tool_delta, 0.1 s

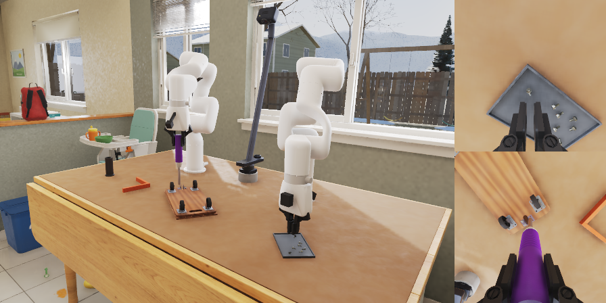R -209 259 1393, 0 100 0, -97 0 25, 31. L 222 450 959, 0 100 0, 68 0 -73, 8. Camera 500, 0 21 98, 100 -2 0

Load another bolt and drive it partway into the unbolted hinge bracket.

R500500499500500500469 L500500500500500500501
